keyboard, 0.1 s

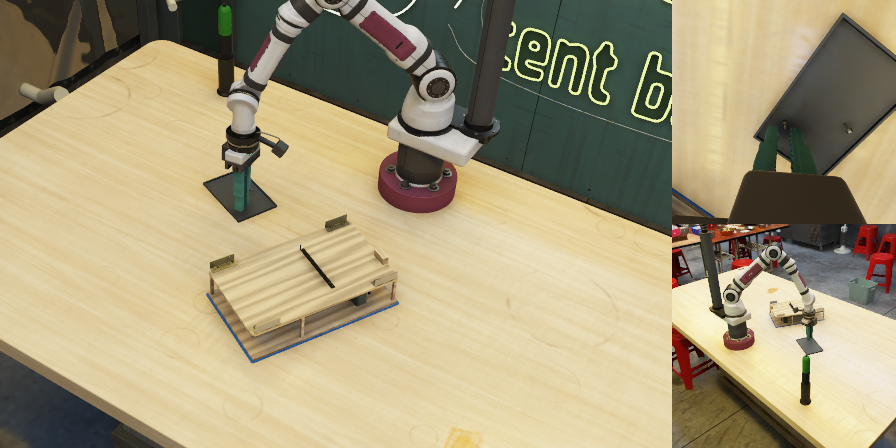R -128 1277 1504, -2 99 -11, 41 11 90, 12. Camera 1301, 4 66 75, 100 -5 0

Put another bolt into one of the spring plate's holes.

> a1 f1 w1 q1
